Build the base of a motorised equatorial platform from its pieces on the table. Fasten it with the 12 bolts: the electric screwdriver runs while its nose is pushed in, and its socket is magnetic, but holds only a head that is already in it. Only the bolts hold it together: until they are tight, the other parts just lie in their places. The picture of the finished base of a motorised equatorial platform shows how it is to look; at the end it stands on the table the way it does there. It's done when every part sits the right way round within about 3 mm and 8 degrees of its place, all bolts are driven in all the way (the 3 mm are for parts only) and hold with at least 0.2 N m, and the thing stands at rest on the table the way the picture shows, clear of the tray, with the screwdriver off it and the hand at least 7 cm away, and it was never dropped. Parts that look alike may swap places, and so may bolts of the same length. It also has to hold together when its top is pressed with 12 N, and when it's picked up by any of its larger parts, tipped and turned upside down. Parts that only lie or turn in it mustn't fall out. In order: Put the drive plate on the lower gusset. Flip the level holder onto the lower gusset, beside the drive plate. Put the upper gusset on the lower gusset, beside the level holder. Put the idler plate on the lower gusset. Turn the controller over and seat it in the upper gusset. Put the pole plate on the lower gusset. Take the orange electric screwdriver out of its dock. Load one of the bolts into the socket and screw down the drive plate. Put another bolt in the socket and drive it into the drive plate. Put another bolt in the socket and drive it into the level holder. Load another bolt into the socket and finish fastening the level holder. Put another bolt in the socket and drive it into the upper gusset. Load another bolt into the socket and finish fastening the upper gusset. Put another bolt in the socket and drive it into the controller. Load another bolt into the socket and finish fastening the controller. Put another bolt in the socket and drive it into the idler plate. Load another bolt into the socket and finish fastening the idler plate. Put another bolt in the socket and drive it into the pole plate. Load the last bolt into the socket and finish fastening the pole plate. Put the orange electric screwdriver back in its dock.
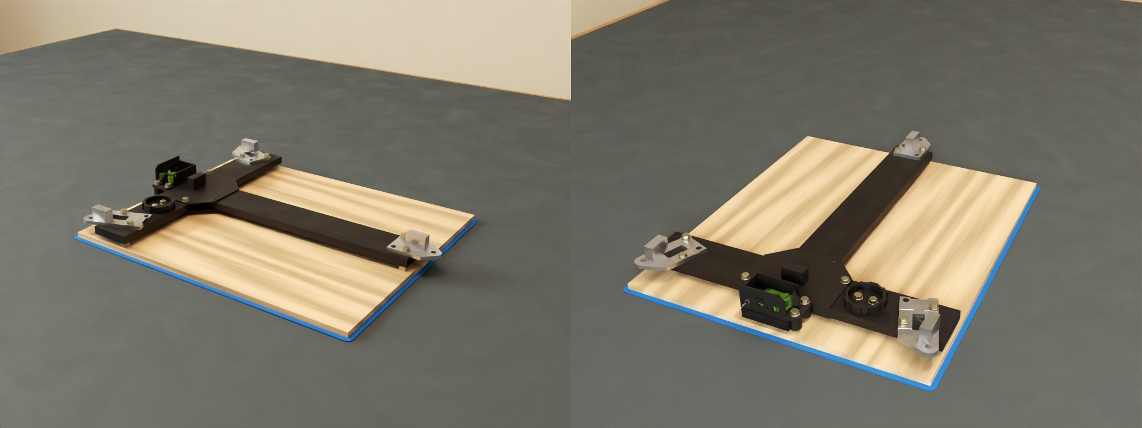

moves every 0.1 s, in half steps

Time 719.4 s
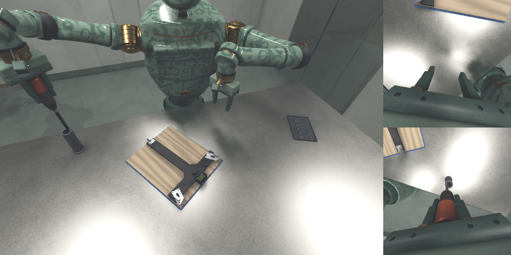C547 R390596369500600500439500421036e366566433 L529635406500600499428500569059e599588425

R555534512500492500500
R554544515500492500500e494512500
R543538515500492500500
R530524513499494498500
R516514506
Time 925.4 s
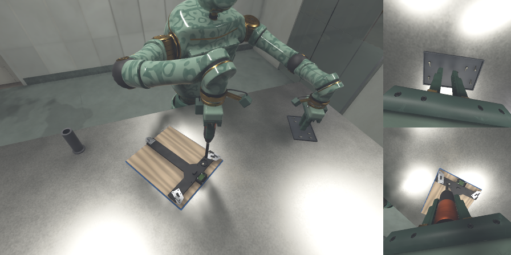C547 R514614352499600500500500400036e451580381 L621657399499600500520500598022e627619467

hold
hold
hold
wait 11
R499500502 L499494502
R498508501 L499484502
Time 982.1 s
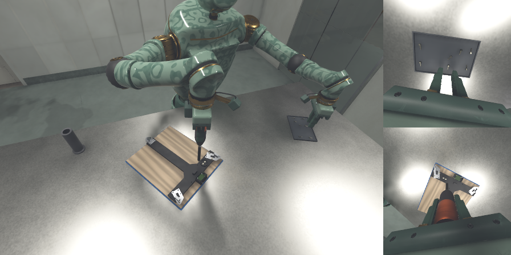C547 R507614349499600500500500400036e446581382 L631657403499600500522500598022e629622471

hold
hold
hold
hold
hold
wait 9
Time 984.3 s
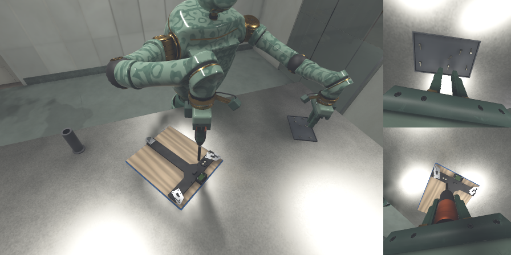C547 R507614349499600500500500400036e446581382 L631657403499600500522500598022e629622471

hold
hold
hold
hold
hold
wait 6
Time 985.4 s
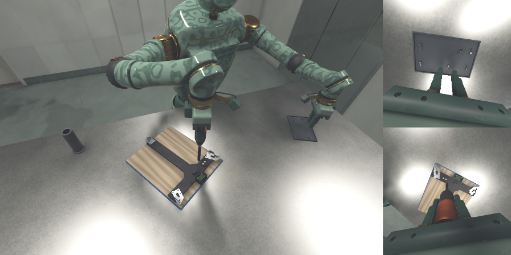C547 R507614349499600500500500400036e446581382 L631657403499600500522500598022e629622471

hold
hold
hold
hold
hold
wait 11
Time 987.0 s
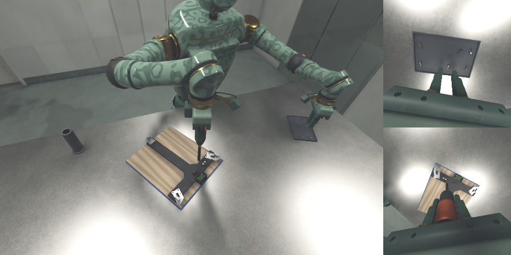C547 R507614349499600500500500400036e446581382 L631657403499600500522500598022e629622471

hold
hold
hold
hold
hold
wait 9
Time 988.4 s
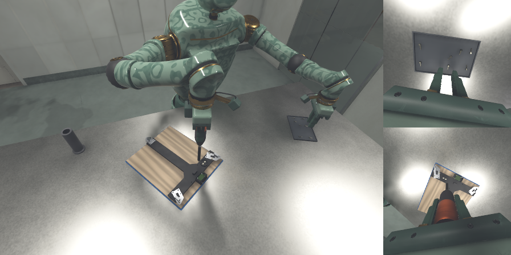C547 R507614349499600500500500400036e446581382 L631657403499600500522500598022e629622471

hold
hold
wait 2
R499500502 L501500502500498500487
R496510501 L501506502500496500500
R494516500 L499510504500494500500
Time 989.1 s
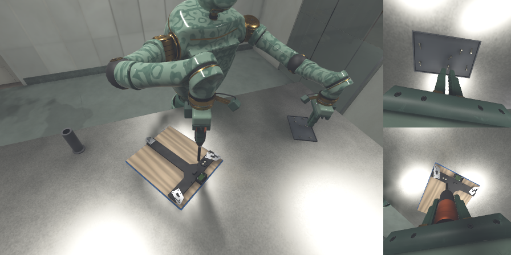C547 R506616349499600500500500400036e446582382 L632658403499600500520500598007e629622472

R494518500 L499512502500494500500
R496514501 L501514502500496500500
L501514502500498500500
R499498502 L501508502
R499498502 L501502502
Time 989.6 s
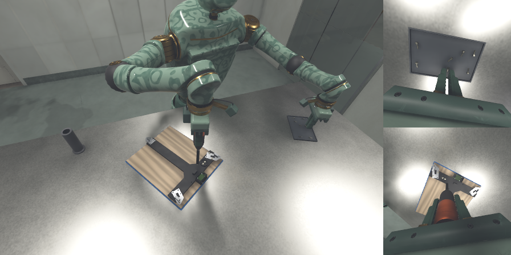C547 R506619349499600500500500400036e445584382 L632661403499600500517500599007e629624472

R501498502 L499500502500500500493
R502498501
hold
R500498500
R498496499
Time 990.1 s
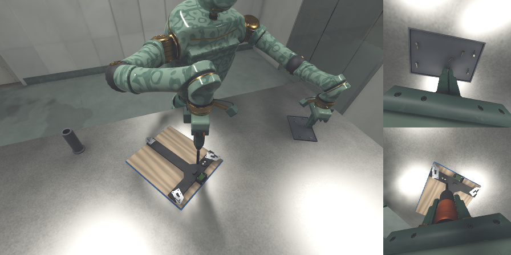C547 R506620349499600500500500400036e445584382 L632661403499600500517500599002e629624472

R496496501
R497496505
R500498506
R503498505
R504498501501500502500
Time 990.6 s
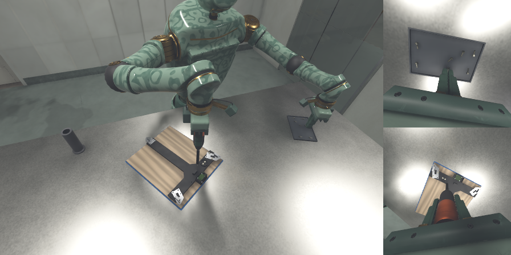C547 R506620349500600499500499400036e444584382 L632661403499600500517500599002e629624472

R502498499
R498498501
R496498501
hold
R498496501
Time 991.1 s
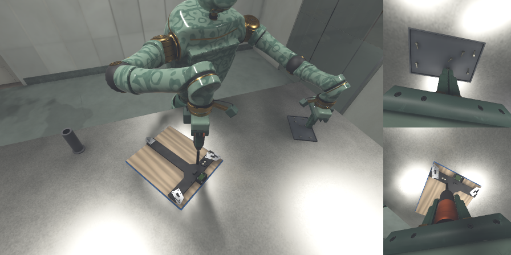C547 R506620349499600500500500400036e445585382 L632661403499600500517500599002e629624472

hold
hold
hold
hold
hold
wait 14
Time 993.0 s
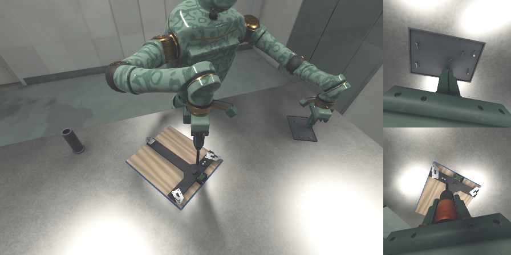C547 R506620349499600500500500400036e445585382 L632661403499600500517500599002e629624472

hold
hold
hold
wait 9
L501498502
R499500502 L499488502
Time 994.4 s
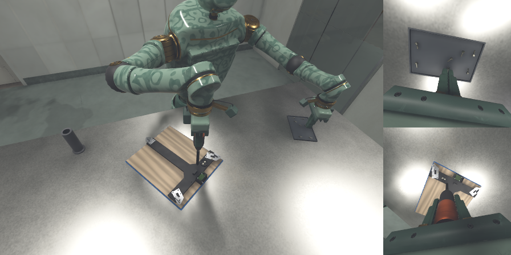C547 R506620349499600500500500400036e445585382 L632661404499600500517500599002e629624472

R498504501 L497472503498498501500
R498506501 L481458507497494505500
R498508501 L464454512497488511500
L442458514497480519500
R498506501 L422466517495472528500
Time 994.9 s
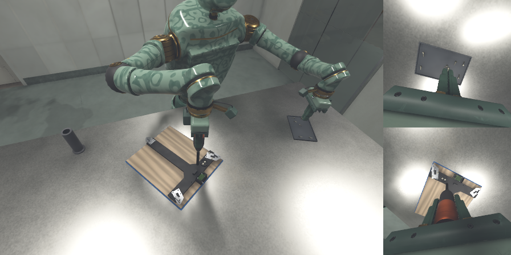C547 R506621349500600500500500400036e444585382 L621651406489599496505505600002e633619475

L412470519494470531500
L410470520494470531500
L410472518492468531500
L410474518492468533500e504528524
L408478519492468533500
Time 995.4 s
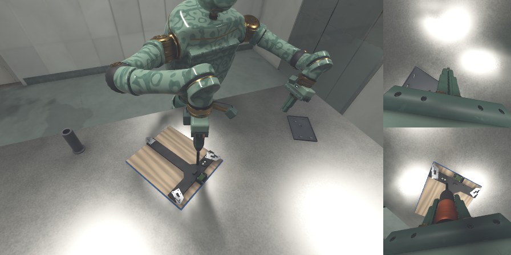C547 R506621349500600500500500400036e444586382 L597643411465592481473509596002e636622482

L406482519494468533500
L408484519494468531500
L409486516492468531500
R498506501 L415488517491472529500
L423490514493476527500e481546513
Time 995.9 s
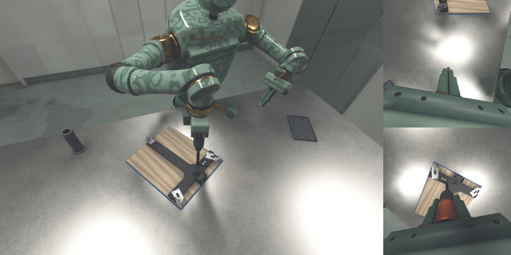C547 R506622349500600500500500400036e444586382 L572639415450578463445504583002e635632487

R498506501 L443492511495480520500
L463498508497488513500
L481500505498494507500
hold
hold
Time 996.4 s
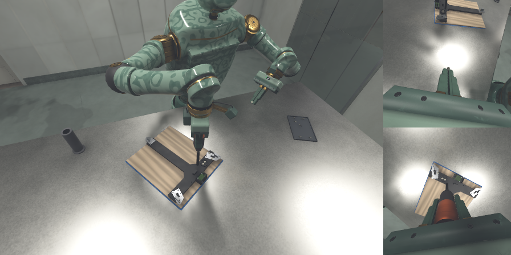C547 R506622349500600500500500400036e444586382 L565639416447573457437501578002e632637489

L500498500
hold
R498506501
hold
hold
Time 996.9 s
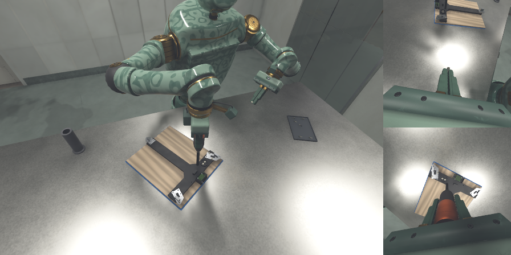C547 R506622349500600500500500400036e444586382 L565639416447573457437501578002e632637489

R498506501
hold
hold
R499506502
hold
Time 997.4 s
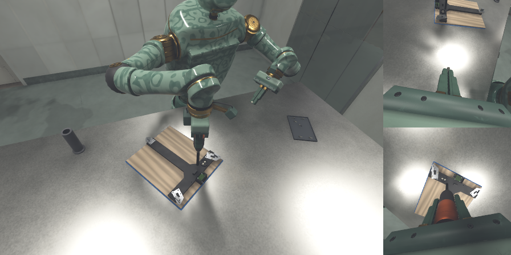C547 R506622349499600499500499400036e444586382 L565639416447573457437501578002e632637489

hold
R498506501
hold
hold
hold
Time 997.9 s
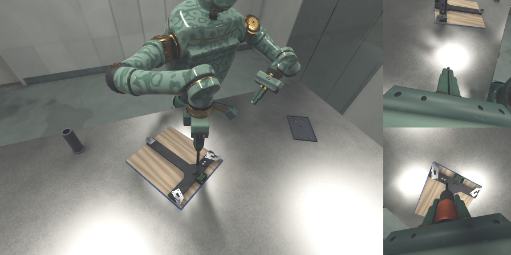C547 R506622349499600500500500400036e444586382 L565639416447573457437501578002e632637489

hold
hold
R498506501
hold
hold
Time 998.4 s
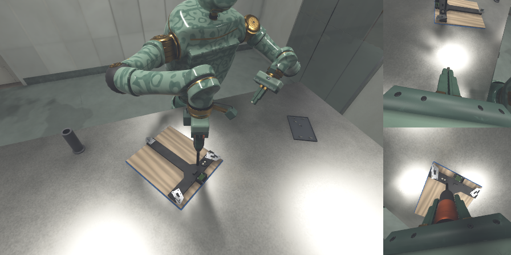C547 R506622349500600500500500400036e444586382 L565639416447573457437501578002e632637489

R498506501
hold
R499506502
hold
hold
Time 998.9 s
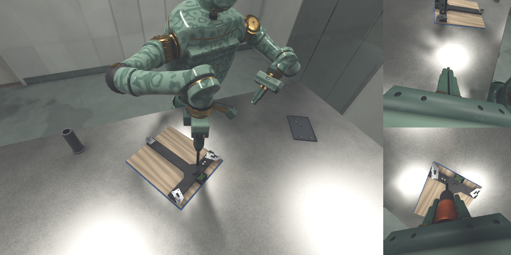C547 R506622349499600499501499400036e444586382 L565639416447573457437501578002e632637489

R499506502501502502500
hold
hold
R498508501
hold
hold
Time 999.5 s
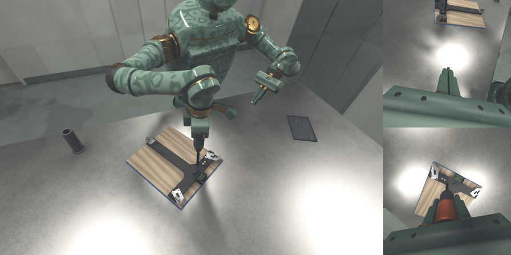C547 R506623349499600499500499400036e444586382 L565639416447573457437501578002e632637489

hold
hold
hold
R498508501
hold
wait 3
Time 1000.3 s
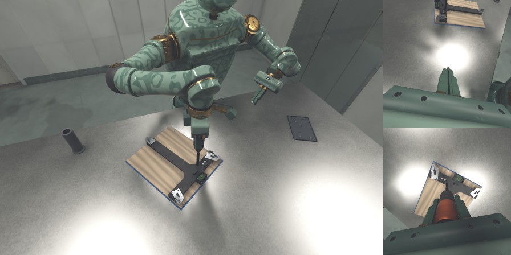C547 R506623349499600499500499400036e444586381 L565639416447573457437501578002e632637489

hold
hold
R498508501
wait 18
R498496501
R498480501
R501460504
R504434507500500500500
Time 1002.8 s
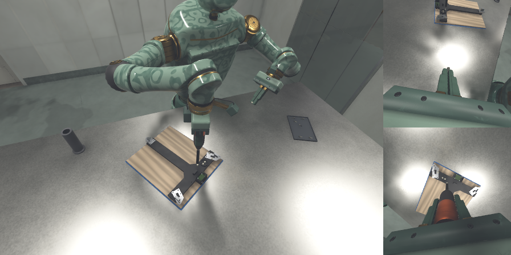C547 R506617349499600500500500400036e445583382 L565639416447573457437501578002e632637488

R519436524505504495500
R534452543510510491500
R550466561515514488500
R560476575521516484500
R565482580522516482500
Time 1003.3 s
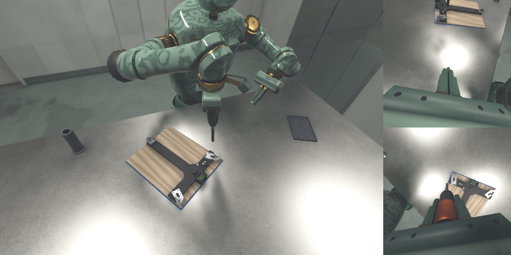C547 R518606364511599513490514401036e449576383 L565639416447573457437501578002e632637489

R567486579522518482500
R566492577522518482500
R567494579522518482500
R565496580522516482500
R565500580522516482500
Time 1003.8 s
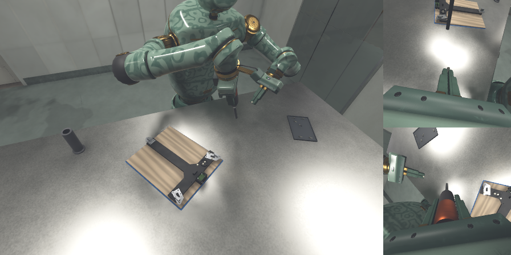C547 R537605385530591528478536409036e452577381 L565639416447573457437501578002e632637489

R564502578520518482500
R561502573520516482500
R547500560517512485500
R532498541512510491500
R516498523507506494500
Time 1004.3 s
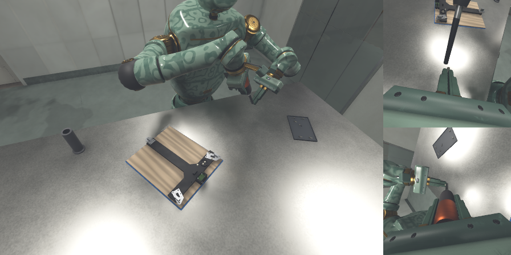C547 R550606401544582536472551419036e456581380 L565639416447573457437501578002e632637489

hold
R501498502
hold
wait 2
R498498501499500498500
hold
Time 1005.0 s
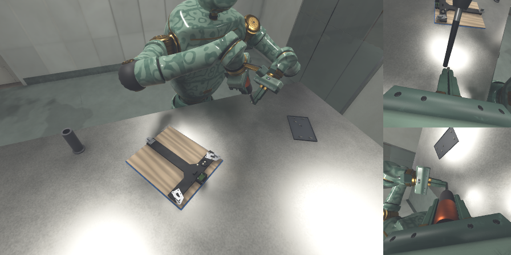C547 R551606401545582536473551419036e456582380 L565639416447573457437501578002e632637489

hold
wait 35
R497496503
R494496508
R492498508
R492500508
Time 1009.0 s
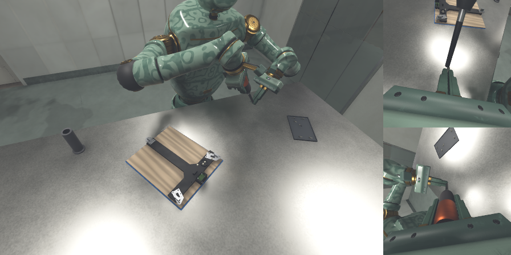C547 R549606402545581536473551419036e455582380 L565639416447573457437501578002e632637489

R496502507
R500502506
R502502506
R499502504
R499500504
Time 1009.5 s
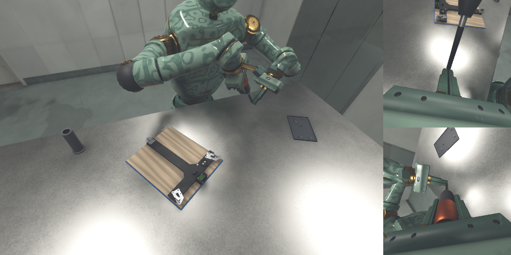C547 R549607403546581536473551419036e454583380 L565639416447573457438501578002e632637489

R501496504
R505496503
R504498501
R501500498
R498500499
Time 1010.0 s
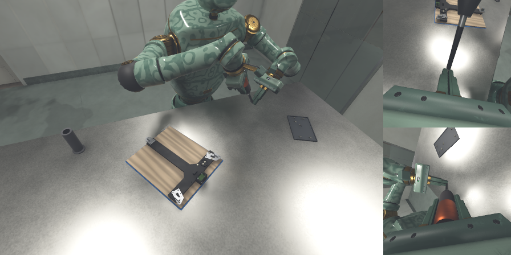C547 R550608403545582537473552419036e455582380 L566639416447573457437501578001e632637489

R496500501
R495498505
R497498505497492497500
R501498502489478490500
R502498501481464484500
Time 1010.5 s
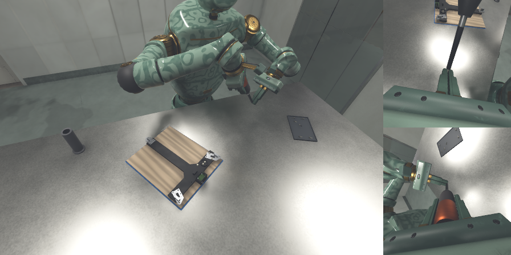C547 R549608403545581536485547413036e455584380 L565639416447573457437501578002e632637489

R501498502473450478500
R500498500470442473500
R500500500468440473500
R500500500468442473500
R501498502468442473500
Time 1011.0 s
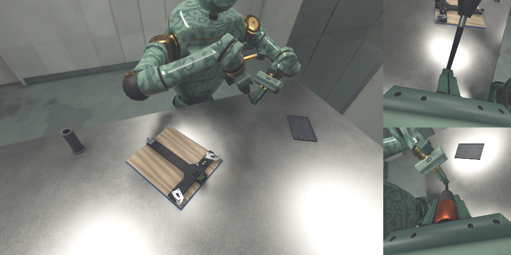C547 R549608403545581536543516411036e457590378 L565639416447573457437501578001e632637489

R501498502468440473500
R502498501470442473500
R501498502486470485500
R499498504510516506500
R500498506526546520500
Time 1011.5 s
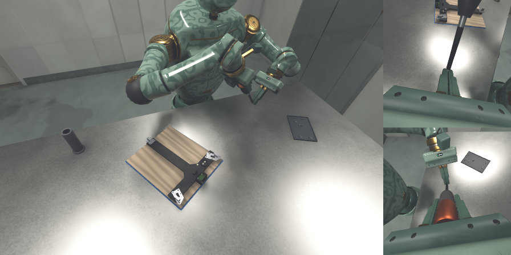C547 R549608403545581536559503420036e459594378 L566639416447573457437501578001e632637489

R499496504534556526500
R499498504534558526500
R499498504534558526500
R499498504524542519500
R501498502510514506500
